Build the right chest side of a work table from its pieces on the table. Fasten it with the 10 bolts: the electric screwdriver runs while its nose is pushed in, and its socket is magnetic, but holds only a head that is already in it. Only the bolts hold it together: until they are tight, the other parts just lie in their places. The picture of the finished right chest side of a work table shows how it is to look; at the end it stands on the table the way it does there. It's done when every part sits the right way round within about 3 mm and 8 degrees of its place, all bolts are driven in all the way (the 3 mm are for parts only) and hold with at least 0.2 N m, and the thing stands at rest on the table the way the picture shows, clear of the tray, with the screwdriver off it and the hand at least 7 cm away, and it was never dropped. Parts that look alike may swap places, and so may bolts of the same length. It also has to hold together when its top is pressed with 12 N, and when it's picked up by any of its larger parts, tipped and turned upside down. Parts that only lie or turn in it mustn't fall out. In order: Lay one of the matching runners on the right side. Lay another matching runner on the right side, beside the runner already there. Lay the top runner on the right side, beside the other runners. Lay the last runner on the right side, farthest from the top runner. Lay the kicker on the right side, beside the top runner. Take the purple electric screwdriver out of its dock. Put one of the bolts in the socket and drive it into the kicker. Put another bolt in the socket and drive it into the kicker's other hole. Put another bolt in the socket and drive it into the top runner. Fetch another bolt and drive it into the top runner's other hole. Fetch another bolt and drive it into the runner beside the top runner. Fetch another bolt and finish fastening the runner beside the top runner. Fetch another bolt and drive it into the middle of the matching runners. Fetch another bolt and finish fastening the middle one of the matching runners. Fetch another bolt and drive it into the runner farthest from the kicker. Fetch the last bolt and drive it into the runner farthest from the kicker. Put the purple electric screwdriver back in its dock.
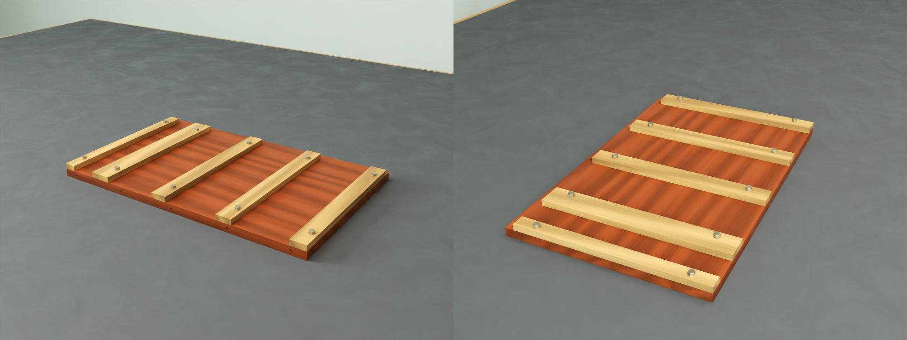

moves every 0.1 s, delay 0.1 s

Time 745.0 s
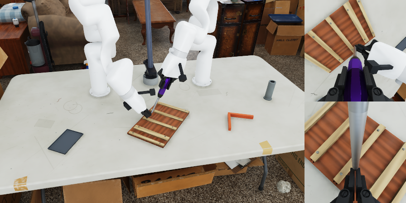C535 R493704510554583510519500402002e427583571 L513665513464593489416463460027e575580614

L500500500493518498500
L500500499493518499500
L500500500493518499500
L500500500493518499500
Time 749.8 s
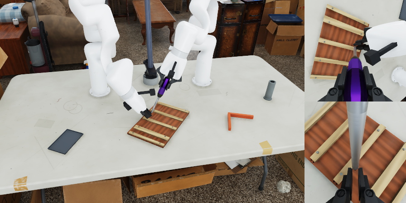C535 R493704510555583510519500402010e427583571 L513665513462592489409464519027e575580614

hold
R498496500 L502496503
R494490499 L504492507501498499500
R484483496499500503500 L502490516502495496500
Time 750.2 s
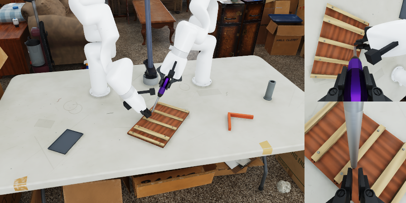C535 R492702510555583510519500402010e426582573 L513663515463592489408465518027e575580616

R475479495499500507500 L500495528504493493500
R466478492498500511500 L496499536504492491500
R458481490498500515500 L498503538504491490500
R451484489497500518500 L497503540504490490500
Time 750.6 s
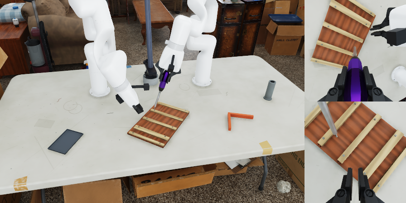C535 R478694507541591507518500402010e423580584 L513662528475596491403476505027e576580626

R449487491497500518500 L498503540504490490500
R448489492497500518500 L497503539504490490500
R449489490497500518500 L496505539504490490500
R455492491498500516500 L497506534503492491500
